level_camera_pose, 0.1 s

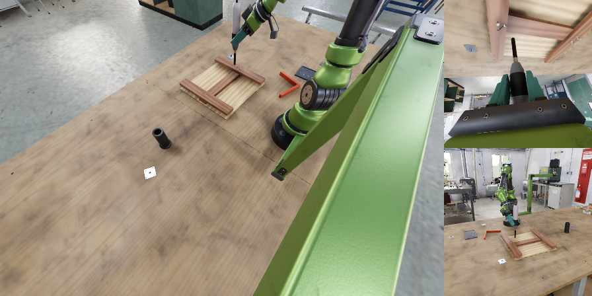R 61 347 711, -61 77 19, -30 0 -95, 35. Camera 527, 0 88 47, 100 0 0
R515587428439577519470500405035

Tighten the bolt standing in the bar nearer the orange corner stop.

R522589431437575521470501405025
